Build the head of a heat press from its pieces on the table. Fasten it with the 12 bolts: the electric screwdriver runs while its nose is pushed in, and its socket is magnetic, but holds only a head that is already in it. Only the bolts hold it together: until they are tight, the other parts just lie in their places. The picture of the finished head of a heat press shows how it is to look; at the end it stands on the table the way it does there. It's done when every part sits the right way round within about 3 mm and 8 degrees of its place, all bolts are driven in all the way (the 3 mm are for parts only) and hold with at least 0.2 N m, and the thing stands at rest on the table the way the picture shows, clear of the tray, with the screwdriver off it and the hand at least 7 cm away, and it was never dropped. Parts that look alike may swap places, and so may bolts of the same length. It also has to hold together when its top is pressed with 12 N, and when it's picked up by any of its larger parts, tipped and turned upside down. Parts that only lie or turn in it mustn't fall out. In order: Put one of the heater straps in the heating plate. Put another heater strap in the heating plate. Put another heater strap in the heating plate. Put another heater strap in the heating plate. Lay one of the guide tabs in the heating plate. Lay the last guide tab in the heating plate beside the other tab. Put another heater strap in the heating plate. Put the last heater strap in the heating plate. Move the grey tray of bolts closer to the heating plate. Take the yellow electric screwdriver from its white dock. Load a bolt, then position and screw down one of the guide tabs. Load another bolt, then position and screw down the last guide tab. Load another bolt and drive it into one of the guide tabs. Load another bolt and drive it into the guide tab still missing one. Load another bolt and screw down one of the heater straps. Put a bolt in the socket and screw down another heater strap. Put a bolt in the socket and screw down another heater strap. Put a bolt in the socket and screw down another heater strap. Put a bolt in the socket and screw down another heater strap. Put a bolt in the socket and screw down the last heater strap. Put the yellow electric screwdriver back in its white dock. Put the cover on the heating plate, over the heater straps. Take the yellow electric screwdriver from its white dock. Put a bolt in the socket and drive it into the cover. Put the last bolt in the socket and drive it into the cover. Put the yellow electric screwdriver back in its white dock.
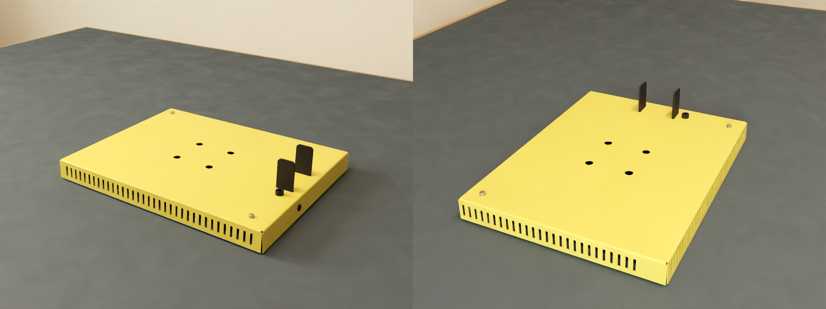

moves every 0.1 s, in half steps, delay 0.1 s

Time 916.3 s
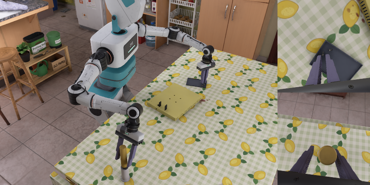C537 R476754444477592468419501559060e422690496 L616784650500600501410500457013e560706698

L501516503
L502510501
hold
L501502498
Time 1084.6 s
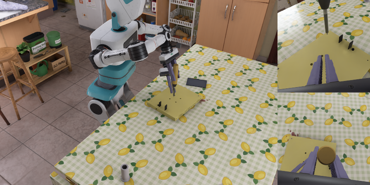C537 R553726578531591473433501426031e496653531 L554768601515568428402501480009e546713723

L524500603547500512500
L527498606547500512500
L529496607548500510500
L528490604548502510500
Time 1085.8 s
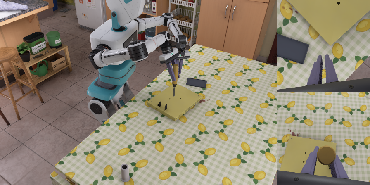C537 R553726578531591473433501426031e496652531 L568764653500600500402500480009e550691726

hold
hold
hold
Le499514502
Re497498503 Le497530503
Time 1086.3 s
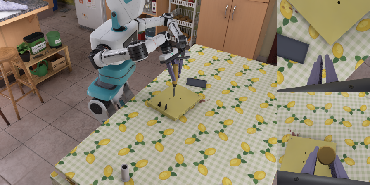C537 R553726578531591473433501426031e496652531 L568765653500600500402500481009e550691725

Le495538502
R499496502500500500500 Le494538499
Le493542497
Le493540497
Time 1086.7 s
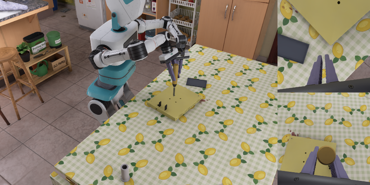C537 R553726578531591473433501426031e495652531 L568764653500600500402500480009e549698726

R500500500 Le494540495
Le492542492
L500500500
hold
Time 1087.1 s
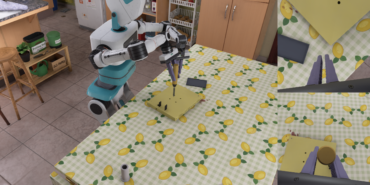C537 R553726578530591474433501426031e496652531 L568764653500600500402500480009e547707724

hold
hold
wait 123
R497498501
R485500504502510501500
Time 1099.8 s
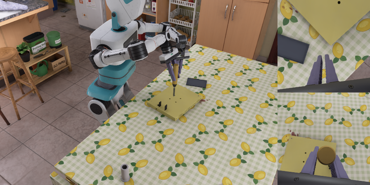C537 R553726578530591473433501426031e496652531 L568765653500600501402500480009e547708724

R468502508502522501500
R444508517503534503500
R423512525503546503500
R414514525501556503500
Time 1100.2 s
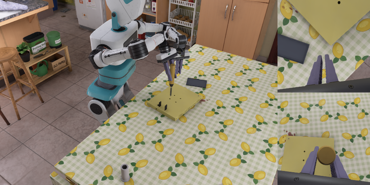C537 R546728580525592471422501437031e496651533 L568765653500600501402500480009e547708724

R412516526501560503500e512488538
R413520527499558502500
R413524527497556501500
R430536524496544500500
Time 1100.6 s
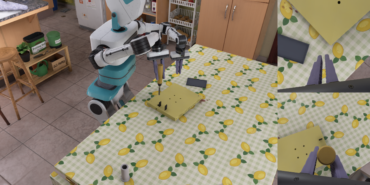C537 R528732585509593464403500476031e499649542 L568765653500600501402500480009e547708724

R453550516497530501500
R474550510500516500500
R489540504
R497524503
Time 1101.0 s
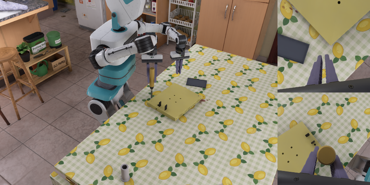C537 R516741589500592460400500500031e504652548 L568765653500600501402500480009e547708724

R502508501500500500500
hold
hold
hold
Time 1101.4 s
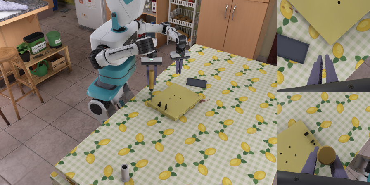C537 R516745589500592460400500500031e505654549 L568765653500600501402500480009e547708724

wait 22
R501500498
R503502499
R503504499
R500504500
R500504500
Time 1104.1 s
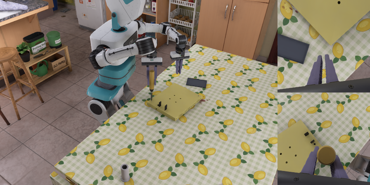C537 R517745589500592460400500500031e505654548 L568765653500600501402500480009e547708724

hold
hold
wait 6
R500500500
hold
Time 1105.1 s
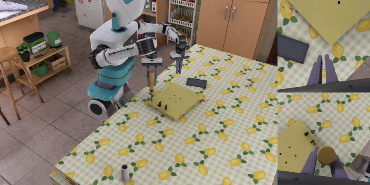C537 R517746589500592460400500500031e505655548 L568765653500600501402500480009e547708724

R502500501
hold
hold
hold
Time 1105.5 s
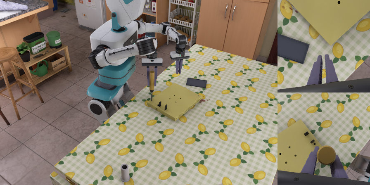C537 R517747589500592460400500500031e506655548 L568765653500600501402500480009e547708724

hold
hold
R500500500
R500502500
R500504500
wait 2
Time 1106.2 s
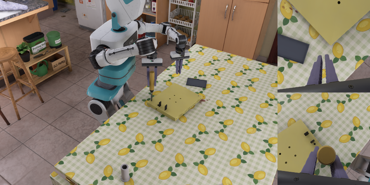C537 R517747589500592460400500500031e506655548 L568764653500600501402500480009e547708724

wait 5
R500506500
R501508498
R501510498
R501512498
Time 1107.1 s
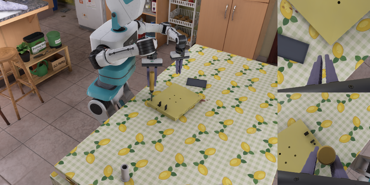C537 R517747589500592461400500500031e506655549 L568765653500600501402500480009e547708724

R500512500
Re503498508
R500512500
hold
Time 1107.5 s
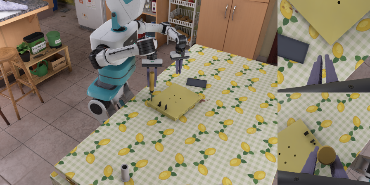C537 R517748589500592460400500500031e506655549 L568764653500600501402500480009e547708724

hold
hold
hold
R499510497
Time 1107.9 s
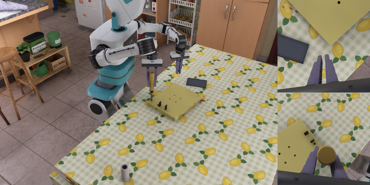C537 R517748589500592460400500500031e506655549 L567765653500600501402500480009e547708724

hold
hold
hold
R499510497
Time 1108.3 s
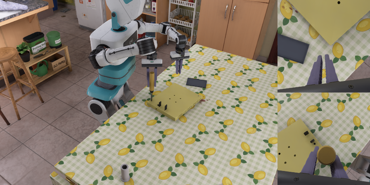C537 R517748589500592460400500500031e506655549 L568765653500600501402500480009e547708724

hold
R498512499
hold
hold
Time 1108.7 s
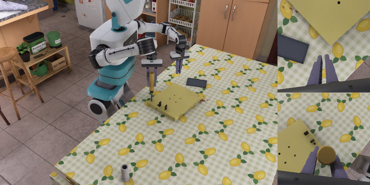C537 R517749589500592460400501500031e506655549 L568764653500600500402500480009e547708724

hold
R501512498
hold
hold
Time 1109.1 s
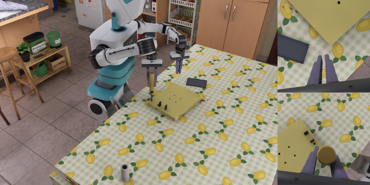C537 R517749589500592460400500500031e506655550 L567764653500600501402500480009e547708724

hold
hold
hold
hold
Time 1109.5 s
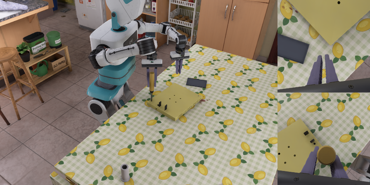C537 R517749589500592460400500500031e506656550 L567764653500600501402500480009e547708724

hold
hold
hold
hold
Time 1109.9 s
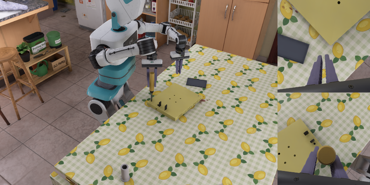C537 R517749589500592460400500500031e506656550 L568764653500600501402500480009e547708724

hold
hold
hold
hold
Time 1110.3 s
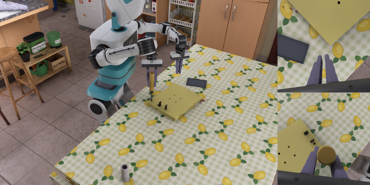C537 R517749589500592460400500500031e506656550 L568764653500600501402500480009e547708724

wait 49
R501506498
R499494497
R499478497
R501464498
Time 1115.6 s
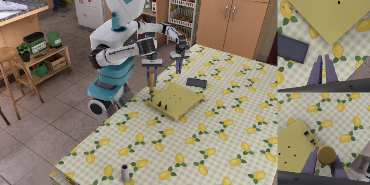C537 R517748589500592461400500500031e506655549 L568765653500600501402500480009e547708724

R503452499
R500460500
R499474502
R499488502
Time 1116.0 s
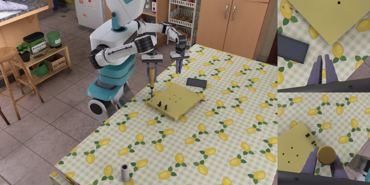C537 R517740589500592461400500500031e504651547 L568764653500600501402500480009e547708724

hold
R500498500
hold
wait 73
R500492500
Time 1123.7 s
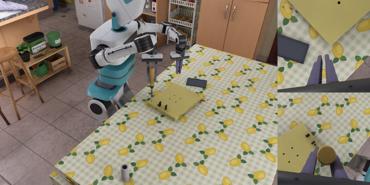C537 R517739589500592460400500500031e503651547 L568765653500600501402500480009e547708724

R502476496
R505466483
R512472453
R518482425
